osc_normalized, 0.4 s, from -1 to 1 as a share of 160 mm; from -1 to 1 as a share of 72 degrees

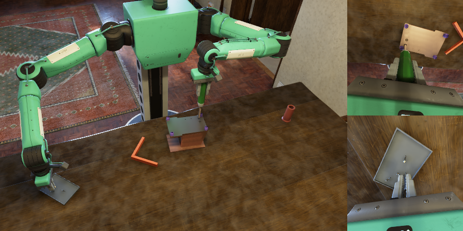R 551 -660 44, 0 0 -100, 99 -15 0, 6. L 466 51 291, -1 0 -100, -9 -100 1, 29. Camera 1303 -425 1096, -65 27 -71, 36 93 2

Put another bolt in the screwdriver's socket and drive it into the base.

[0.000, 0.000, 0.000, 0.000, 0.000, 0.000, 0.85, 0.003, 0.003, -0.008, 0.000, 0.000, 0.000, 0.98]
